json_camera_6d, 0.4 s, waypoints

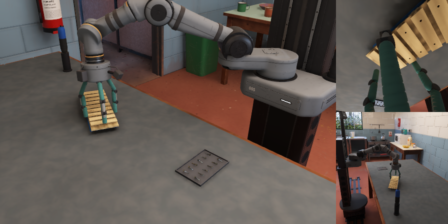R -242 14 1140, 5 94 34, -34 -30 89, 110. Base. Camera 612, 1 -87 -49
{"arm": {"position": [-0.242, 0.014, 1.140], "rotation": [-0.939, 0.157, -0.307, -0.342, -0.304, 0.889], "gripper": 0.110}, "base": [0.000, 0.000, 0.000]}

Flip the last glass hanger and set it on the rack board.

{"arm": {"position": [-0.242, 0.014, 1.140], "rotation": [-0.939, 0.157, -0.307, -0.342, -0.304, 0.889], "gripper": 0.125}, "base": [0.000, 0.000, 0.000]}
